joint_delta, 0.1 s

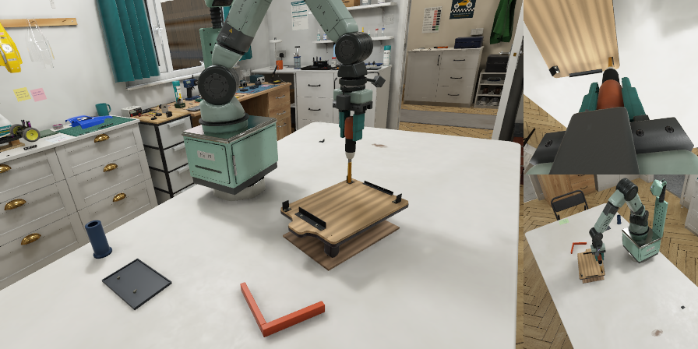R joints -34 26 -27 120 19 38 103, 395 55 236, 0 0 -100, -95 31 0, 34. Camera 717 -763 517, -57 71 -41, 80 59 -8

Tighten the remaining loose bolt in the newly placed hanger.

R501499500500500502499490
